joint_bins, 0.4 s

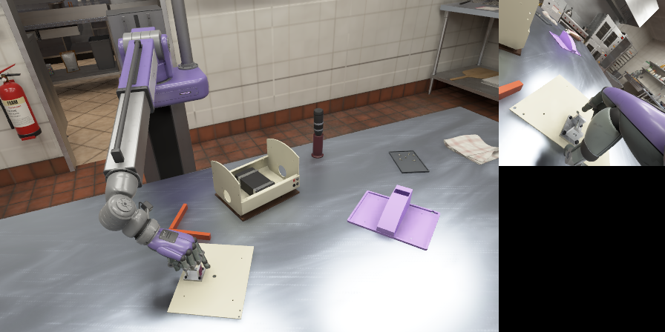R joints 14 75 305 49 -69 -92, 844 -47 41, 9 15 -99, 47 87 17, 41, tips 15 6 122, 15 89 122, 6 37 87, -9 31 78, -18 32 70. Torso joints 682. Base. Camera 1472 -76 711, -80 26 -53, 35 94 -6

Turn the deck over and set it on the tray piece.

128 126 129 129 129 127 52 128 132 127 128 124 129 128 128 127 128 128 128 128 128 128 128 128 128 128
